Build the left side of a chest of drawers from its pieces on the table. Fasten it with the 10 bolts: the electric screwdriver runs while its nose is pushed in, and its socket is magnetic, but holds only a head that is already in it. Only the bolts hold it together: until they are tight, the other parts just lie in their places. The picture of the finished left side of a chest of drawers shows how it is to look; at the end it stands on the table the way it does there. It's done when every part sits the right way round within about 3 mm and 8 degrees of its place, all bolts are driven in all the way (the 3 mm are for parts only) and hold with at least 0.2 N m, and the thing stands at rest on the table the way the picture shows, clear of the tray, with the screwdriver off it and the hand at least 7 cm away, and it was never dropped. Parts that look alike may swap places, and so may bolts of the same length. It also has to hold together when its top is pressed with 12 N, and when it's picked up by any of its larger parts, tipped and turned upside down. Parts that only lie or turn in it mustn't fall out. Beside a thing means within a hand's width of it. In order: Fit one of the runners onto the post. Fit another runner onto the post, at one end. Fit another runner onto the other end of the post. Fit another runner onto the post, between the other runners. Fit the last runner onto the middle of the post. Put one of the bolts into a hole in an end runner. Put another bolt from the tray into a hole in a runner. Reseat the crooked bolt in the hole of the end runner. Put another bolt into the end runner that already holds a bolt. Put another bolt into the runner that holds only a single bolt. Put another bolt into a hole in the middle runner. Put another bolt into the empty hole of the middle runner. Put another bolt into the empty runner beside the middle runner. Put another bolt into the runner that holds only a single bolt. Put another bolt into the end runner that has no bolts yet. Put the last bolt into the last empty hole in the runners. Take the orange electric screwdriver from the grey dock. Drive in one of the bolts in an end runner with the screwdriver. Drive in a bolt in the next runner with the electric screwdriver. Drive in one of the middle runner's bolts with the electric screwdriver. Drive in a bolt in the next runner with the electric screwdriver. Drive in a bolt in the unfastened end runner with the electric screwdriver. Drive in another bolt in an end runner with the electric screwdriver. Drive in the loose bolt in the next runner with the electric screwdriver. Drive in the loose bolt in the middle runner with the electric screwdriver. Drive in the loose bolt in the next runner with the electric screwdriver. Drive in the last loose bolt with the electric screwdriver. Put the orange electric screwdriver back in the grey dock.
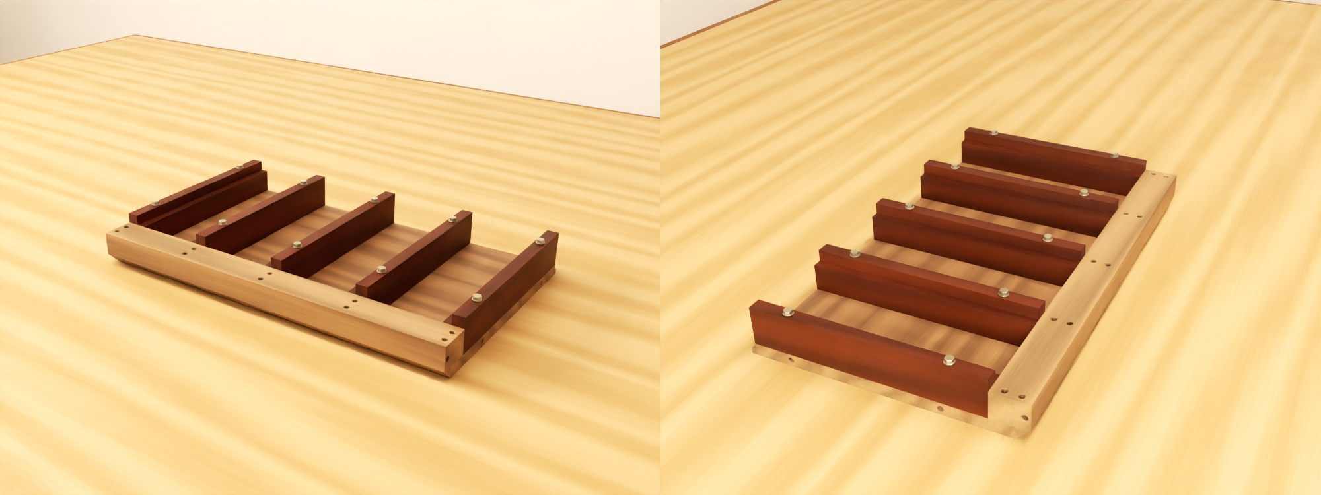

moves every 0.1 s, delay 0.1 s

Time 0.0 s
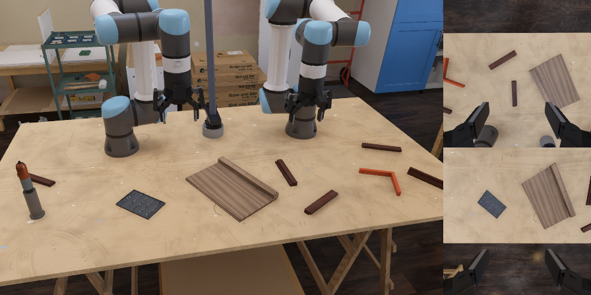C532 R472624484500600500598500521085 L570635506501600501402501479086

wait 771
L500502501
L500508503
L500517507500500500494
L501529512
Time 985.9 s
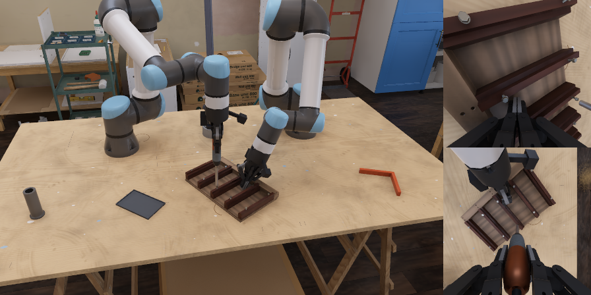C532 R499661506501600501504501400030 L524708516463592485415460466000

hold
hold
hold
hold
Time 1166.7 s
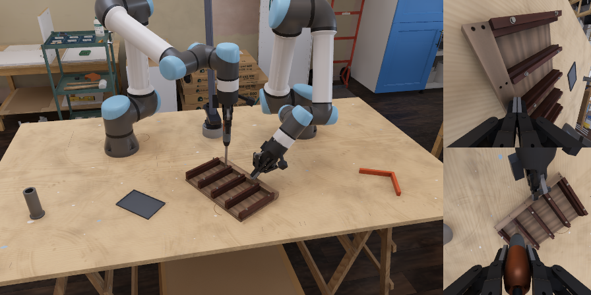C532 R508661539501600500504500400030 L534703524442578477427438471000

R501505500
R500506500
hold
R499504500
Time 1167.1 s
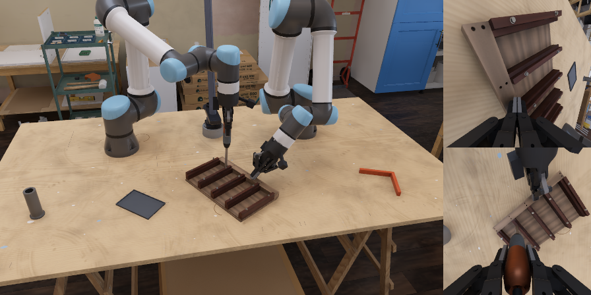C532 R508663538501600500504500400030 L534703524442578477427438471000

R500504500
R500504500
R500505500
hold
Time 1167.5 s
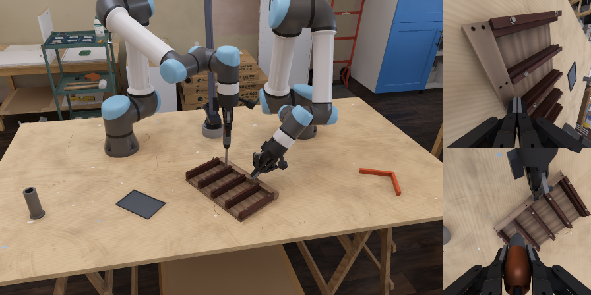C532 R508663538501600500504500400030 L534703524442578477427438471000

hold
R499504500
R499505500
hold
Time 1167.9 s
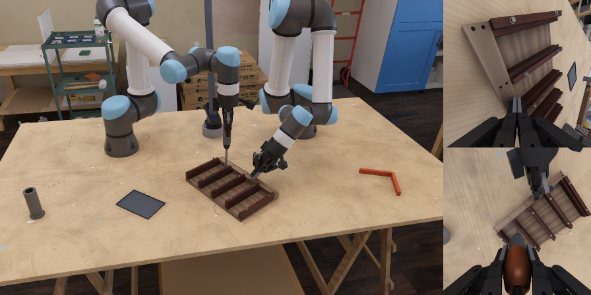C532 R508664538501600500504500400030 L534703524442578477427438471000

hold
R500505501
hold
hold
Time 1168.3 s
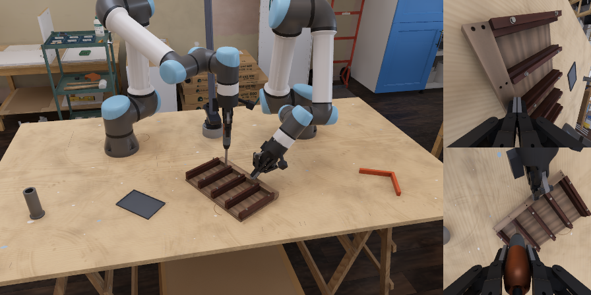C532 R508664538501600500504500400030 L534703524442578477427438471000

R500505500
hold
hold
hold
